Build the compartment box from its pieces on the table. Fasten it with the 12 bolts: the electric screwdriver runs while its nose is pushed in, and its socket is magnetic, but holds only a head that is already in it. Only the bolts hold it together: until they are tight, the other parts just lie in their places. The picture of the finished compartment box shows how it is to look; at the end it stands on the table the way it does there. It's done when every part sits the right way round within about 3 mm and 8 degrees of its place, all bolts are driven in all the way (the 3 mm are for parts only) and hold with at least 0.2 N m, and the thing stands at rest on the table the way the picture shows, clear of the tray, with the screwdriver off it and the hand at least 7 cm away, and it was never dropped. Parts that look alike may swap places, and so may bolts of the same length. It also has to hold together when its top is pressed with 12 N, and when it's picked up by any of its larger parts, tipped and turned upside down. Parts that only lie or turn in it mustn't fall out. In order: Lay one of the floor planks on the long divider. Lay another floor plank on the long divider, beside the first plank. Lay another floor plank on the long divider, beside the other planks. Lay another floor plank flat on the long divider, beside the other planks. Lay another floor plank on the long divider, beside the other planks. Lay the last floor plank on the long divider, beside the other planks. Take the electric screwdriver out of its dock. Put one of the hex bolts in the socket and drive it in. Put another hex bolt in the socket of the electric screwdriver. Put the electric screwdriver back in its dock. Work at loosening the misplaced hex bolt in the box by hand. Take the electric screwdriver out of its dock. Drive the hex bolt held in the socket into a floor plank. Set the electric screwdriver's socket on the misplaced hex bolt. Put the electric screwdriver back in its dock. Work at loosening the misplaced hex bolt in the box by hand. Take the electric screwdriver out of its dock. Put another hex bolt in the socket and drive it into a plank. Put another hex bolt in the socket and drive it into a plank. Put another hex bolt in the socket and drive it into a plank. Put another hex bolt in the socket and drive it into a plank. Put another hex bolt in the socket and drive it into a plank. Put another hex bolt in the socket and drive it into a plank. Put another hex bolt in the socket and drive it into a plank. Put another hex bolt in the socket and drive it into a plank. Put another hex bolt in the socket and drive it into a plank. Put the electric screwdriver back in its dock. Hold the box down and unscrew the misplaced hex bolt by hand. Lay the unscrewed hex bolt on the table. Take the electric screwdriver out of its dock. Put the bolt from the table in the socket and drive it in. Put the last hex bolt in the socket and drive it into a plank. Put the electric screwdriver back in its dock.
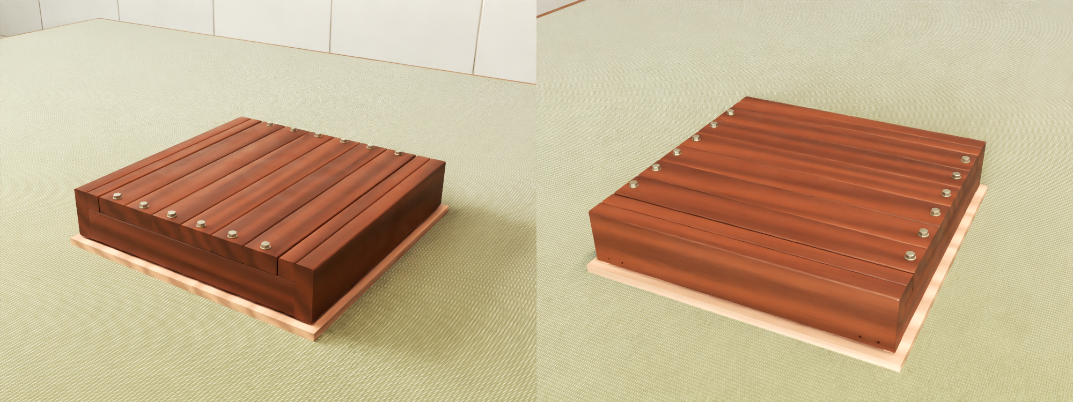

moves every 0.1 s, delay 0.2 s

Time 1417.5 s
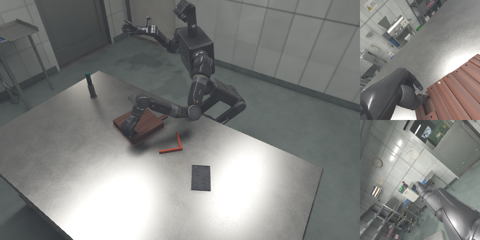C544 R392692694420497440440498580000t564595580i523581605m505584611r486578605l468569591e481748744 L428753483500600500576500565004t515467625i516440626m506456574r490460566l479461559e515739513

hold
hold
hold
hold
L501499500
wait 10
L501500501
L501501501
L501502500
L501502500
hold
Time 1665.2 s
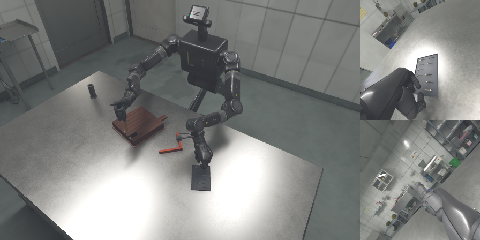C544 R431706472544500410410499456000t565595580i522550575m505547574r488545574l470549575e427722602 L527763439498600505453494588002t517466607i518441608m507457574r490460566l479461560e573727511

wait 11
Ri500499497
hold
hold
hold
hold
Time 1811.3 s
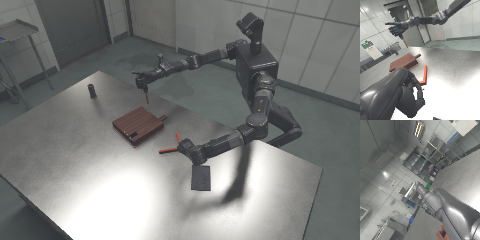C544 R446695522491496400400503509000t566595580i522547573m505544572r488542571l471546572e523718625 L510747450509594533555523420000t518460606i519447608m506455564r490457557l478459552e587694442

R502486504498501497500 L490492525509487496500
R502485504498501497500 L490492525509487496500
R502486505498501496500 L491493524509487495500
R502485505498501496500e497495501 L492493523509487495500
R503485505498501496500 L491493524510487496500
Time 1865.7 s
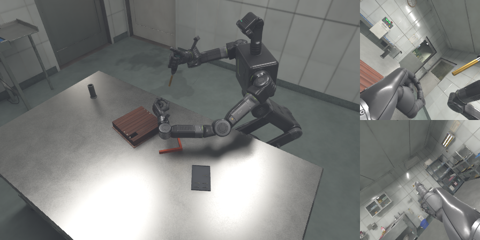C544 R495658513504497400405470497000t566595580i522546572m505544572r488541571l471546572e522713624 L476726528542495591588525460000t518460606i520450607m507455564r490457557l478459552e555734480

R480530504494514497500e517540482 L502495502
R483527504495512498500 L502495501
R490519502497508499500 L502495502
R497509502
hold
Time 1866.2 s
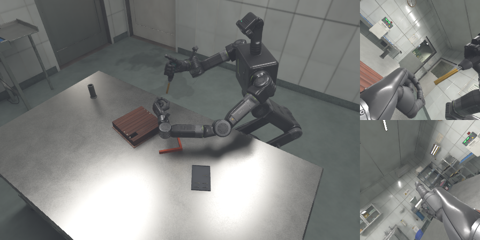C544 R487669514487490401405474515000t566595580i522546572m505544572r488541571l471546572e529730617 L477725528542495591588525460000t518460606i519450607m507455564r490457557l478459552e556735479

hold
R501498501
hold
hold
R501498501
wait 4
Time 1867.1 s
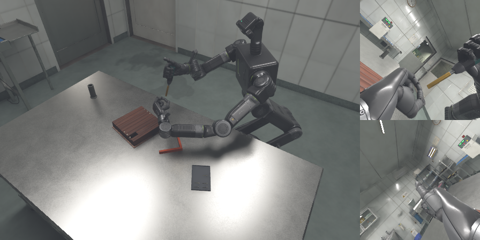C544 R485673514482489402405475520000t566595580i522546572m505544572r488541571l471546572e531733616 L477724528542495591588525460000t518460606i519450607m507455564r490457557l478459552e556735479

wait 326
R500498503500501500500 L501499501499500500500m500500501
R496499509500504499500e500500503 L501500502496500502500t500499499i500499499m500501503r500500502l500500501
R493501515500506498500 L500501502492501504500t500502500i499494501m500501504r500502506l500501503
R490501520500508498500 L500501503488501506500t500504500i499492501m499500506r500501504l501502507
R488501523500509498500 L500502503486500507500m500500504
R487501525500510498500e501503507 L501503503484500508500m500500502r500500502
R486501527500511498500 L501504504483501509500m500500502l500500502
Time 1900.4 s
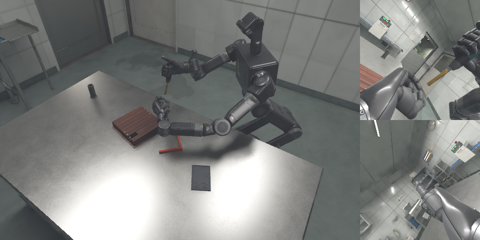C544 R481674520473488404407478529000t566595580i522546572m505544572r488541571l471546572e531734617 L476726529543509590586525456000t518463606i519444608m506456569r490459562l479461557e555732478

R486501529500511497500 L500504505482501510500r500500502
R485502531500512497500e501504508 L500505505482501510500m500500502r500500502
R484503532500512497500 L501504504483501509500m500500502
R484502532500512497500 L501503505483501509500
R483502532500512497500e497497512 L501503505482500509500m500500502r500501501
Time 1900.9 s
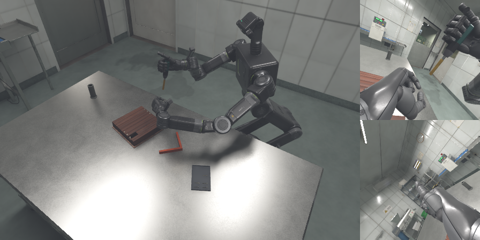C544 R472676535454490412414482547000t566595580i522546572m505544572r488541571l471546572e532736621 L476730530540543581582524448000t518464606i518442608m506456572r490459565l479461560e554726475

R483501532500512497500e493491518 L501504505482500510500
R484502532500512497500e494492516 L500504505482501510500
R485503533500512497500 L500504506483501509500
R485503533500512497500e500500508 L501504506483501509500
R485502533500512497500 L502505506482501509500
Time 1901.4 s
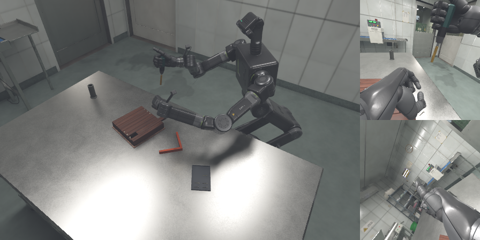C544 R462678551436492423425487564000t566595580i522546572m505544572r488541571l471546572e531735627 L475733531531571563578519440000t518464606i518442608m507456574r490460566l479461560e553721472

R485502534499512497500e499499508 L502504506482501510500
R485502535499512497500 L501505506482500510500e499488496
R485502536500512497500i500500497 L501506506483500509500
R486502535500512497500 L501505506483501509500
R486503534500512497500e499498506 L502506506482501509500
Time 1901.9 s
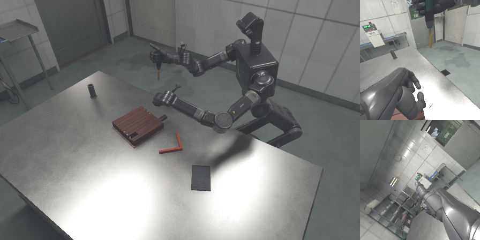C544 R453680569421495439439491579000t566595580i522546572m505544572r488541571l471546572e531735632 L475737533518591536575511434000t518464606i518442608m507456575r490460566l479461560e553715469

R487503532500511497500 L501506506483501509500
R488504531500511497500 L501510505485501508500
R489506528500510497500e499499506 L501515504487501507500
R492508522500507498500 L502520503490500506500
R495509516500505498500 L502525502493500504500
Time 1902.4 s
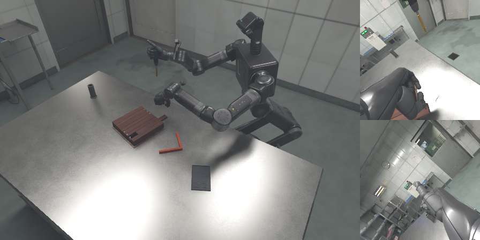C544 R446682585411498454454494589000t566595580i522546572m505544572r488541571l471546572e531735635 L474742534506599510573503431000t518464606i518442608m507456575r490460566l479461560e552711469

R498509510500504499500 L502529501e503509501
R499507507500503499500 L502531501
R500506505 L501528501
R501505503 L501524501
R501504502 L501516501
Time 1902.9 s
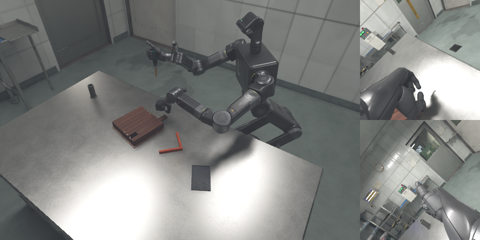C544 R443688593407501463463495593000t566595580i522546572m505544572r488541571l471546572e532736637 L474757535500600500572500431000t518464606i518442608m507456575r490460566l479461560e553715470

R501503501 L501510500
R501501500 L501503500
hold
hold
hold
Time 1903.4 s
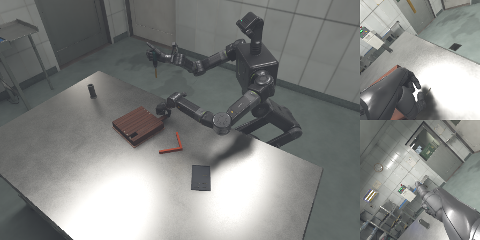C544 R443690594407501463463495593000t566595580i522546572m505544572r488541571l471546572e533738638 L474764535500600500572500431000t518464606i518442608m507456575r490460566l479461560e554719471

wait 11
L501499501
L504502504499498501500
L508505509499496501500
L508508508500497500500
L504508504
L501508501
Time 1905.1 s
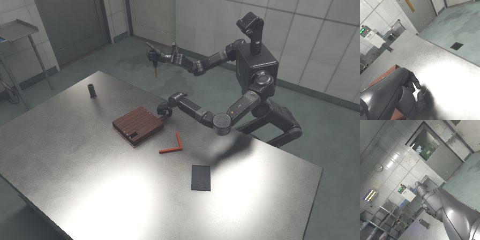C544 R443690593407501463463495593000t566595580i522546572m505544572r488541571l471546572e533738638 L476765537500600499574500433000t518464606i518442608m507456575r490460566l479461560e554720471

L500506500
L501504500
L501502500
hold
L501500500
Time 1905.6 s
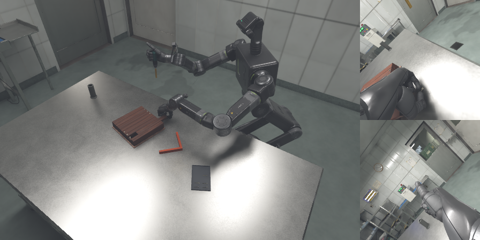C544 R443690594407501463463495593000t566595580i522546572m505544572r488541571l471546572e533738638 L476769538500600499575500433000t518464606i518442608m507456575r490460566l479461560e555722471

L501500501
hold
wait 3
Lt500498501i500503501e503518507
Lt499496501i500504501
Lt500496500i501505500
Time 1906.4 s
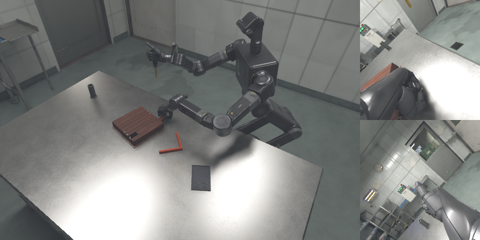C544 R443690593407501463463495593000t566595580i522546572m505544572r488541571l471546572e533738638 L476769538500600500575500433000t518464606i519442607m507456575r490460566l479461560e555722471

Lt500501500i500503500
Lt500498498i500503498m500500499l500500499
Lt501496498i501503498m500500497r500500497l500500498
Li501503498l501500497
Lt501496498i501504498m500500497r500500497
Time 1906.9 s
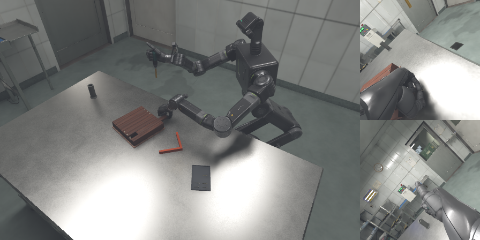C544 R443690594407501463463495593000t566595580i522546572m505544572r488541571l471546572e533738638 L476769538500600500575500433000t518462606i519447608m507456574r490460566l479461560e556727473

Lt500496498m500500497r500500497l501499497
Lm500500497
Lm500500497r500500497l500500498
Lm500500497r500499497l500500498
Lm500500497l500500498
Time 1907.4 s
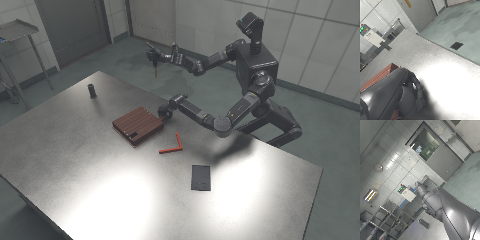C544 R443690594407501463463495593000t566595580i522546572m505544572r488541571l471546572e533738638 L476769538500600500575500433000t518460606i520447607m507456570r490460561l479460556e556726473

Lm500500497r500499498l500499498
L501498500r500499498
L501496500m500499498l500499499
L501493500r500499499l500499499
L501490501t500497499m500499499
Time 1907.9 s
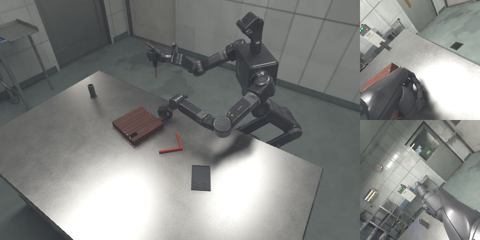C544 R443690594407501463463495593000t566595580i522546572m505544572r488541571l471546572e533738638 L476769538500600499575500433000t518460606i520447607m507456565r490459557l479459552e556726473

L501491501r499499499
L501494501i500503498
hold
hold
Lt501498499
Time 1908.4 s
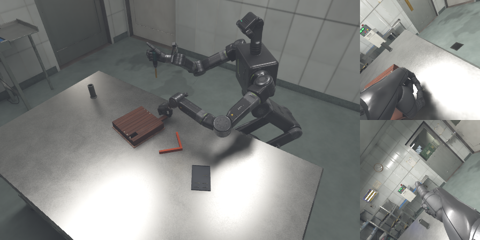C544 R443690594407501463463495593000t566595580i522546572m505544572r488541571l471546572e533738638 L476766538500600499575500433000t518460606i519447607m507455563r490457556l478458551e555725472

hold
Lm500500501r500500501
hold
hold
Lt500498499
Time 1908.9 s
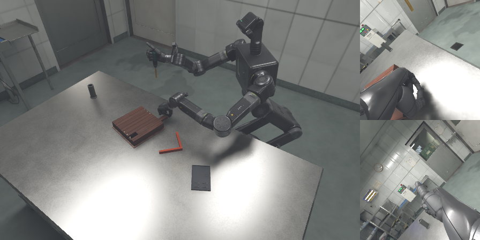C544 R443690594407501463463495593000t566595580i522546572m505544572r488541571l471546572e533738638 L476766538500600499575500433000t518460606i519447607m507455564r490458557l478458551e555725472

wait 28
L501498500
R503496497499499500500 L501492500i501504498
R505494492499497500500 L501483500
R507492488499496500500 L501475501
R508492488500495501500e498497499 L501470501t499498499
R508491486499494501500 L501469500501499500500
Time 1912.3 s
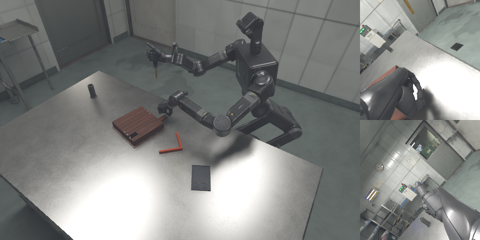C544 R444689591408500460460496592000t566595580i522546572m505544572r488541571l471546572e533738637 L476762538500600499575500433000t518460606i519448607m507455564r490458557l478458551e555724472

R509490485499494501500 L501469499502499499500
R510489482499493501500 L501473498505498498500t500498499
R511488481499493501500 L500476497508497498500
R511488481499492501500e498496497 L500483496510496498500
R512487481499492502500 L500487496513495497500
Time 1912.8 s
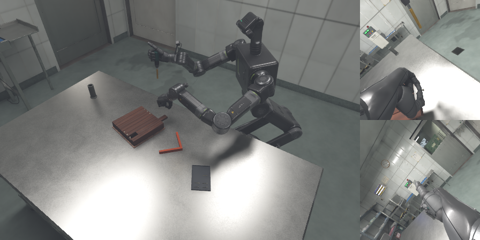C544 R448685583413497451451496587000t566595580i522546572m505544572r488541571l471546572e532737635 L477748537501600504576502435000t517461606i519448607m507455564r490458557l478458551e553719471

R512487481499492502500 L500490495514495496500
R512487480499492501500 L500492495515495496500
R511486480498491501500e496496495 L500492494515494497500
R511487480498491502500 L500493494516494496500
R512488481499492502500r500500497 L500492495516495496500
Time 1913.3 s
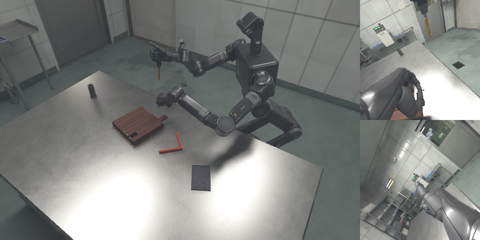C544 R454679572421493439439497579000t566595580i522546572m505544572r488541571l471546572e531736632 L476742535505596528582512444000t517461606i519448607m507455564r490458557l478458551e556720468

R513487481499492502500 L500491496515495496500
R513488481499492502500e498495495 L501492495515494497500
R512488481499492502500 L501493495515494496500
R511488482499492501500 L500493496515495496500
R511489482499491501500 L500493496515495496500e509508497
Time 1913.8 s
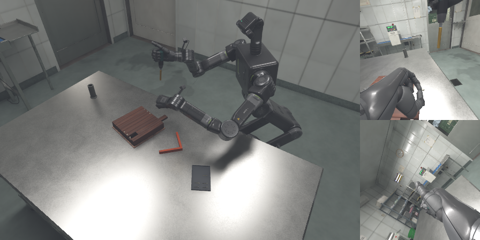C544 R460673561431488429428496570000t566595580i522546572m505544572r489541571l471546572e530734629 L476738533507584554588521457000t517461606i520448607m507455564r490458557l478458551e562725465

R511488482499491502500 L501493496515494497500
R512488481499492502500e497495495 L501493496515494497500
R512488481498492501500 L501494497515495496500
R511487482498492501500 L501493497516495496500
R511487483499492502500 L501493497516494496500
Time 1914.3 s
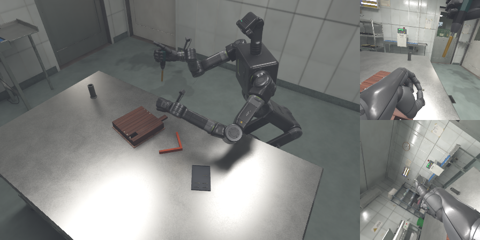C544 R466667550443484419419496558000t566595580i522546572m505544572r489541571l471546572e529732626 L476735531505566575593524472000t517461606i520448607m507455564r490458557l478458551e567730464

R511488483499492502500e497494496 L501493496515494496500
R511489483499491502500 L501493496515494496500
R510489483499492502500 L501493496515495497500
R511489484499492501500 L501494497515495497500
R511488484499492501500e497493495 L501494498515494496500
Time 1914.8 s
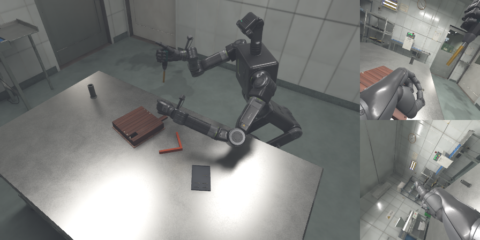C544 R471662541455481413412495547000t566595580i522546572m505544572r489541571l471546572e528729622 L476731529501545590596523487000t517461606i520448607m507455564r490458557l478458551e572736464

R511488486498492502500 L502494498516494496500
R510489487499493502500 L502493498515495497500
R509491488499494501500 L502494499513496497500
R508491489499495501500e498493496 L501494499511496497500
R507493492499496501500 L501496499509497498500
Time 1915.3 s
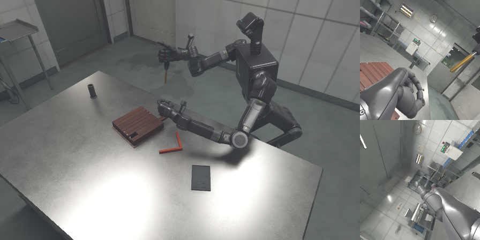C544 R477657532468477408406493534000t566595580i522546572m505544572r489541571l471546572e527727619 L476728528493517598598518504000t517461606i520448607m507455564r490458557l478458551e577744466

R506494494500497501500 L501496500506498499500t501498499
R504496495500497501500
R503495496
R502497498500499500500 L501499501500500500500
hold
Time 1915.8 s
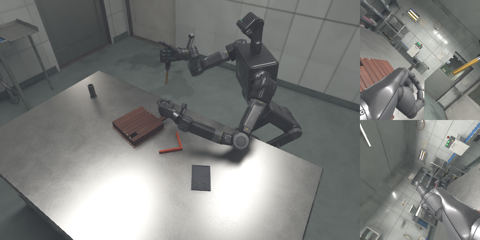C544 R479654527475475406404492528000t566595580i522546572m505544572r489541571l471546572e527725617 L476726527489505599598515510000t518461606i520448607m507455564r490458557l478458551e580747468

hold
hold
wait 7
Li500503497
hold
hold
